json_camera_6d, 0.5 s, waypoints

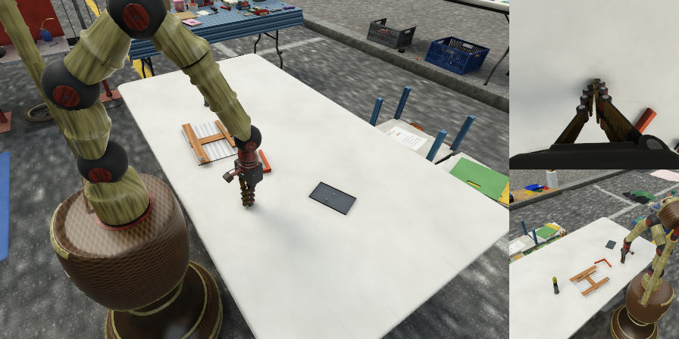R -19 113 1046, 0 74 68, -65 -51 56, 1. Base. Camera 814, -1 -74 -68
{"arm": {"position": [-0.019, 0.113, 1.046], "rotation": [-0.759, 0.442, -0.478, -0.652, -0.511, 0.561], "gripper": 0.001}, "base": [0.000, 0.000, 0.000]}

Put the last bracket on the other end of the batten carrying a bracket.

{"arm": {"position": [-0.022, 0.101, 1.043], "rotation": [-0.735, 0.459, -0.498, -0.678, -0.495, 0.544], "gripper": 0.000}, "base": [0.000, 0.000, 0.000]}
